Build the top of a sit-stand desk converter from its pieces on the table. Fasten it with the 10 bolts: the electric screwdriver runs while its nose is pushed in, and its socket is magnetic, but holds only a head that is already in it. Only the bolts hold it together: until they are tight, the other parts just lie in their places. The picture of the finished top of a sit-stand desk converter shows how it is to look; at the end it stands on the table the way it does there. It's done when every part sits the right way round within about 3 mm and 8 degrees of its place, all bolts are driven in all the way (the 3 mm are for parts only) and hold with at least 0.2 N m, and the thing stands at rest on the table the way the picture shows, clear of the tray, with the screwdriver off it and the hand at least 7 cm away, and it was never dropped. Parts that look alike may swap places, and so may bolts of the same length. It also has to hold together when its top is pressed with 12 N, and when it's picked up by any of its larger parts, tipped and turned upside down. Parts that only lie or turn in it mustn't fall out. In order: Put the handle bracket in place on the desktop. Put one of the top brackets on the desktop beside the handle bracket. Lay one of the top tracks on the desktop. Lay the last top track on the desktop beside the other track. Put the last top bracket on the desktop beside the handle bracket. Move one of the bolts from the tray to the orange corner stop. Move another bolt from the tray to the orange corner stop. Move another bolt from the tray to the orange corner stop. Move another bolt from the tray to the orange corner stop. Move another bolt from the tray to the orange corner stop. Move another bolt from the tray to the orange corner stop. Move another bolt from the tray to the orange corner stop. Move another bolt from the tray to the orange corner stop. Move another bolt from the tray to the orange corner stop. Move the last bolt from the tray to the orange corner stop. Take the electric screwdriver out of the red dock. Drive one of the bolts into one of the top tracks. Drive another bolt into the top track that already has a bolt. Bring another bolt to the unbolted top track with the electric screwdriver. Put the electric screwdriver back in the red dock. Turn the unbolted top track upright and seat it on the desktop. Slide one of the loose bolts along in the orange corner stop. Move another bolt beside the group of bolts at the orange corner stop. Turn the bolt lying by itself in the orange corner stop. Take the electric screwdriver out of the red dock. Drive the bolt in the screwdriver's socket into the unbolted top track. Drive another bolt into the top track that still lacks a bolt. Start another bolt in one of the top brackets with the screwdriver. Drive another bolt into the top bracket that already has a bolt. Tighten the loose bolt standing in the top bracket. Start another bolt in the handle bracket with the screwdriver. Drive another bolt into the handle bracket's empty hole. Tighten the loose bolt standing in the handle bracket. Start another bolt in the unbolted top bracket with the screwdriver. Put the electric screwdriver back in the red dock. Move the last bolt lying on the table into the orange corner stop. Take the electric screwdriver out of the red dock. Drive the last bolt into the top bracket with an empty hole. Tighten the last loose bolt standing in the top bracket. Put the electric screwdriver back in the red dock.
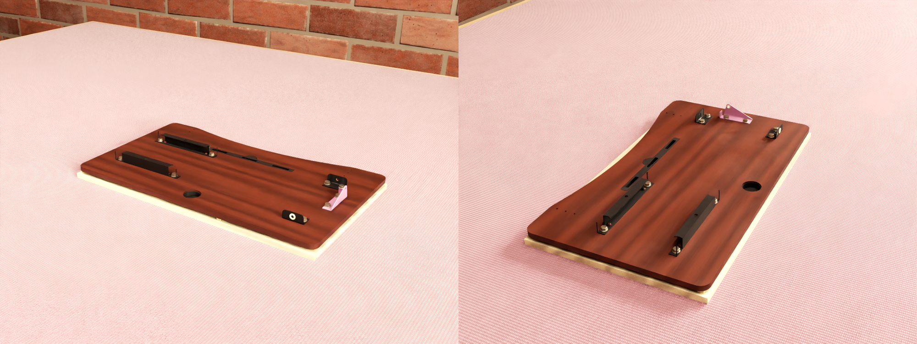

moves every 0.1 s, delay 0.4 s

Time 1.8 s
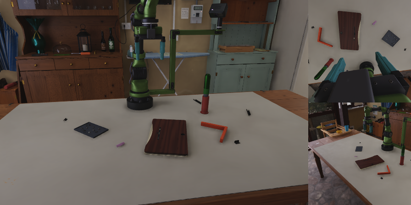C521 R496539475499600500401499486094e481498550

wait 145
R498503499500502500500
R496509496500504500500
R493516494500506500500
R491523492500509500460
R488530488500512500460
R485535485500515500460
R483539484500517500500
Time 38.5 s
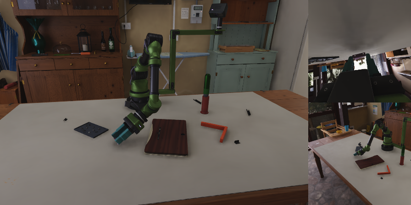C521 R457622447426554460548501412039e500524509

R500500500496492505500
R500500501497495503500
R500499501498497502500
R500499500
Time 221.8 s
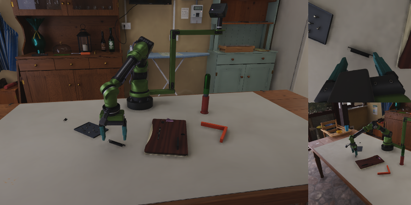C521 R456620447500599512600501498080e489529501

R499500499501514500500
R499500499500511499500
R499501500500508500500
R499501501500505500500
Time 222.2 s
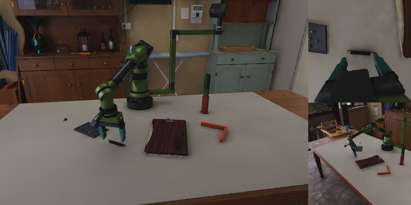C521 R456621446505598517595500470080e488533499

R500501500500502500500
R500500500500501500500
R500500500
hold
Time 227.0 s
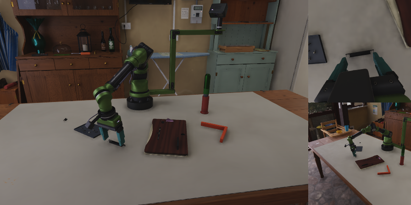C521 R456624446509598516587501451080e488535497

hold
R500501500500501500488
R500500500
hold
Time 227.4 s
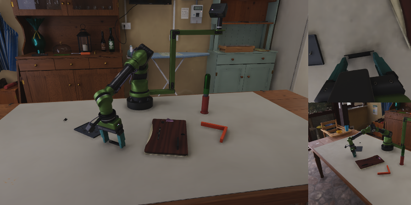C521 R456626446509598516587500451080e488537496

hold
hold
hold
hold
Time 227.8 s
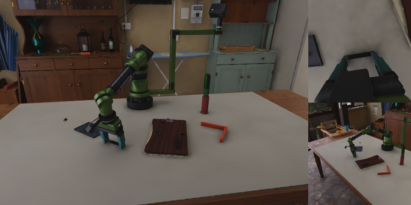C521 R456628446509598516587501450080e488537496

R500500500500500500496
hold
hold
hold
Re504503499
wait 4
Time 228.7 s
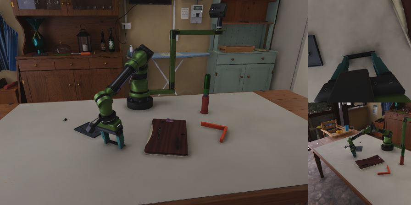C521 R456628446509598516587501450071e488537496

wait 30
R500498500
R500495500
R500492499500498500500
R500493498499496501500
R500496497497493501500
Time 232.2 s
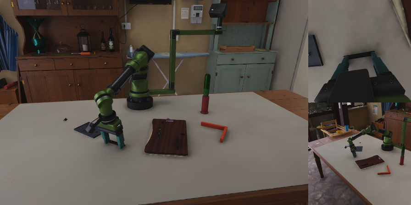C521 R456628446509598516587501450071e489538496

R501497496496490501500
R501497494496487502500
R500498493495485502500
R500498493494484502500
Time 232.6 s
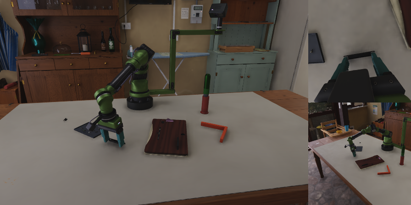C521 R456625446507599515589501454071e489537497

R501498494494483501500
R501498494493483501500
R501498494492484501500
R502498494492484500500
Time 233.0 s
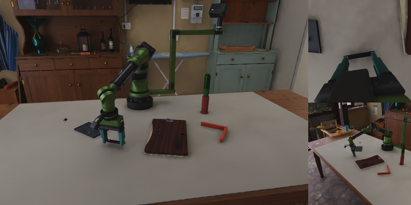C521 R456624443502600509596501473071e490535498

R500498493492485500500
R500498494491485499500
R501498494490486498500
R500498494489486498500
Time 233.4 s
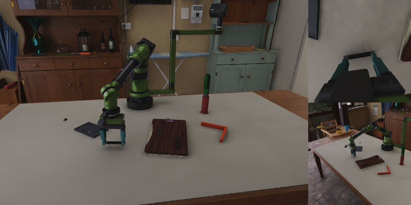C521 R457623440499600499600501499071e491530501

R500498495488486497500
R500498496488487496500
R500499497488488495500
R500499497487489494500
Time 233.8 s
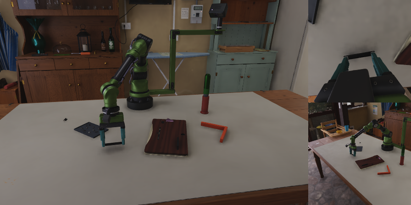C521 R457622437503599485598501521071e488525504

R500498497487489494500
R500498497488489493500
R500499497487490492500
R499499498487490492500
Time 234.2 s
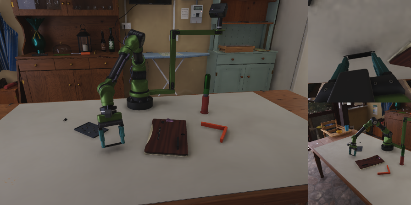C521 R457622436511595470593501538071e479520508

R499499499487490492500
R499499499487491490500
R499499498488492490500
R499499498488492490500
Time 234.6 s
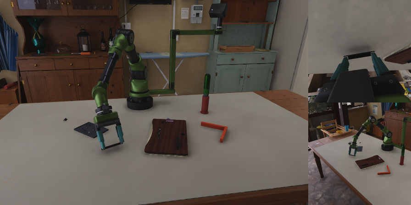C521 R457621435529584454585500553071e465519511

R499499498488492489500
R499499498488492489500
R499499499488492489500
R498500499489494489500
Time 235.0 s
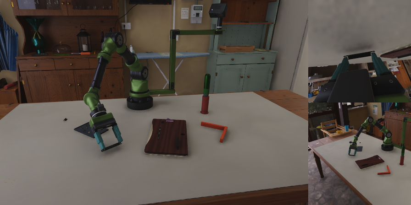C521 R457621434546569445577500564071e452522513

R498501499491495490500
R499501500493496492500
R499501500495497494500
R499501499497498496500
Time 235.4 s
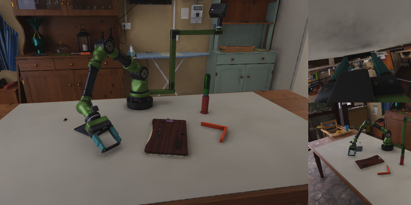C521 R456621433563550440569501573071e440530513

Re494505501
hold
hold
hold
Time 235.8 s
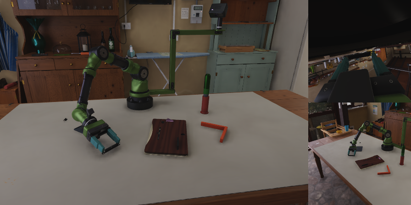C521 R456621433571536440565501576071e432538512

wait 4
R500503500
R500506500
R500506500
R500505500
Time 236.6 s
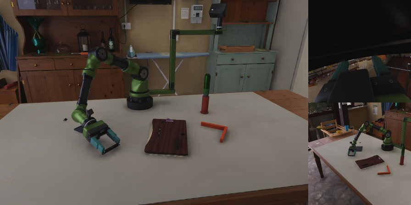C521 R456621433571535440564500577071e430540513

R500505500
R500504500
hold
R500502501
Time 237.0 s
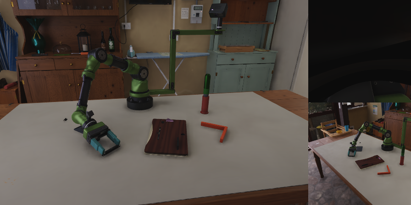C521 R456623433571535440564500577071e430541512

hold
hold
hold
hold
hold
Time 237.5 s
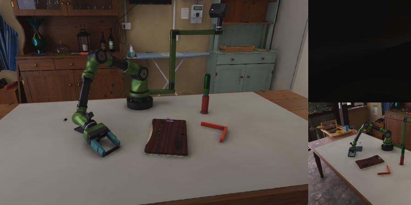C521 R456624433572535440564500576071e430542512

hold
hold
R500501500
R500501500500500501514
R500501500500500501510
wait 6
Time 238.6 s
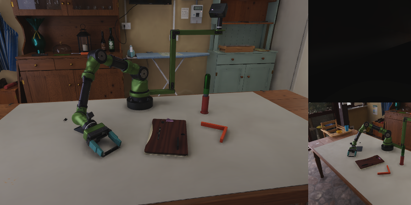C521 R455625433571535440564500576085e430542512

hold
hold
hold
Re507498495
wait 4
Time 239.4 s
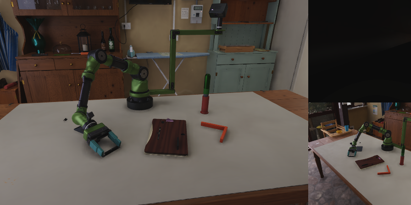C521 R455625433571536440565501576081e430542512

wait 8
R500499500
R500494501
R500489501
R500489500502499502500
R500493499503497504500
R500496499504496506500
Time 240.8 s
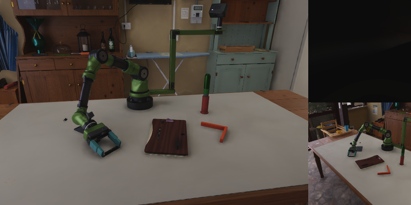C521 R456625433571536440564501576081e431542511

R500499500506494508500
R500500500508492511500
R500500500509491513500
R500501500508491514500
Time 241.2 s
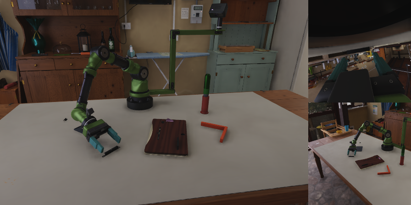C521 R455620433571539442563501578081e434538511

R500501500508491514463
R500501501507490514500
R500500500506490514500
R499500500506490514500
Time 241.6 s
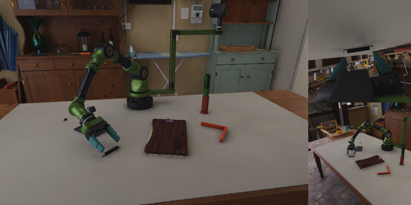C521 R455620433570556455554500584081e441534509

R500501500506489514500
R500501500505488514500
R500501500504488514500
R500501500503488513500
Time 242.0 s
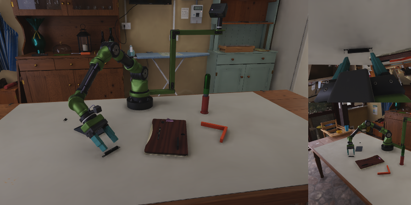C521 R455620433561574472541501591058e449532505

R500501500502488513500
R500501501502487513500
R500500500501486513500
R500500500500486512500
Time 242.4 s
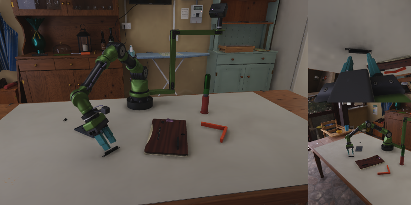C521 R455620433547587488524500597044e456533502

R500500500499486511500
R500501500499485510500
R500501501499484510500
R500500500498484509500
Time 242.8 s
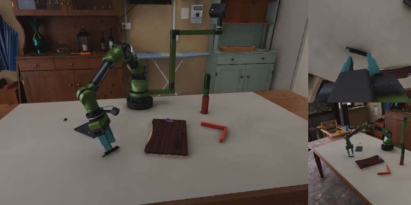C521 R455621433530595499504500600044e463533500

R500500500498484507500
R500501500498483506500
R500501500498483506500
R499501500498483505500
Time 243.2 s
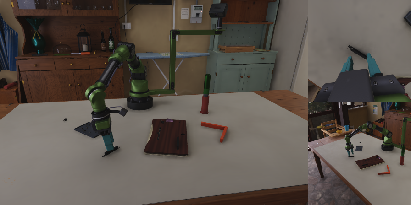C521 R455621433514599503481500598044e468532499

R500500500498482503500
R500500501499482502500
R500500500499483501500
R500501500499485501500
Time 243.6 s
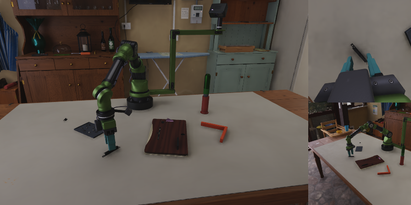C521 R455621433504600502456500590044e471531500

R499501500500488500500
R499500500500491500500
R499500500500494500500
hold
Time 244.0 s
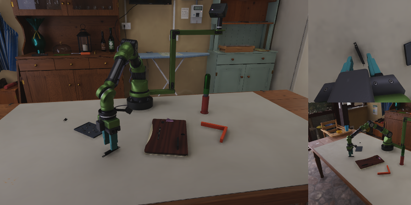C521 R455621433500600500434500575044e471529501

hold
hold
hold
hold
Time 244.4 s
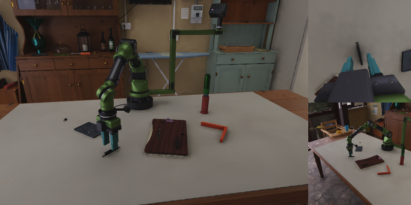C521 R454621433499600500423500564044e470529501

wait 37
R500501501500500500476
R501504501
R501508501
R501509501
R501508501
R501506500
R501506500
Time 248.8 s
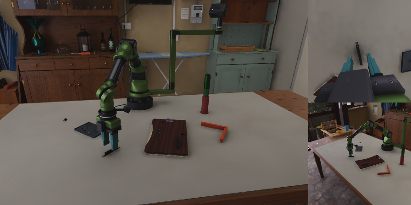C521 R454622433499600500423500564044e470529501

R500506500
R500505500
R500503500
R500501500500500500488
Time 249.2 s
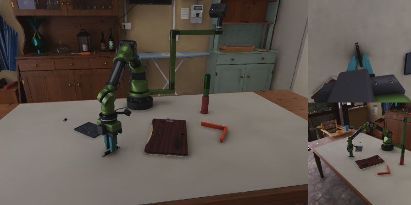C521 R455626434499600500423500564020e470530500

hold
hold
hold
hold
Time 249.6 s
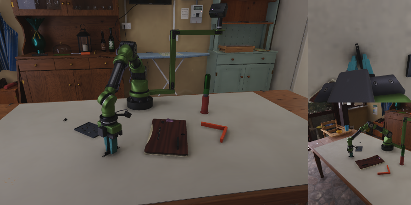C521 R455628434499600500423500564020e470531499

R500500500500500500497
hold
hold
hold
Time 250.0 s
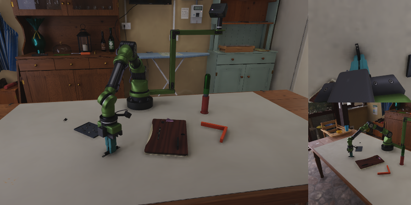C521 R455628434499600500423500564007e470531499

hold
hold
hold
hold
Re504500500
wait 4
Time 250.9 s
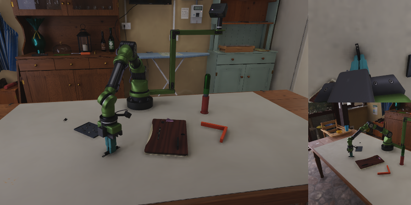C521 R455628434499600500423500564006e470531499

R499497500
R499493500
R501489500500502500500
R504488501500506500500
R507490502500509500500
R509492502500513500500
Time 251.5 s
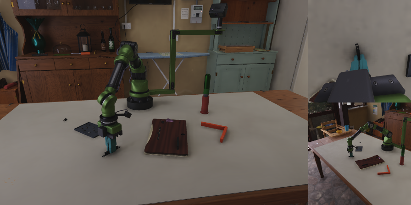C521 R455627434499600500423500564006e471531499

R511493502500516500500
R513494503500517500500
R513495503500518500500
R513496503500518500500
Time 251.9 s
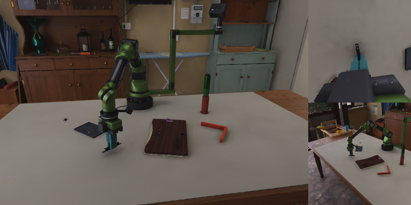C521 R456623434499600500429500570006e472529501

R513497503500518500500
R514497503500518500500
R513497502500519500500
R512497502500519500500
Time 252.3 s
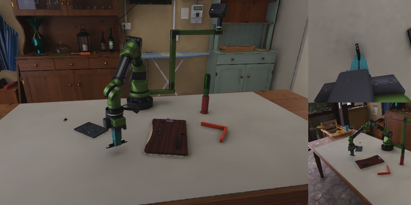C521 R462620435500600500449500586006e477526502

R513498503500518500500
R513498503500518500500
R513498503500518500500
R512499503500518500500
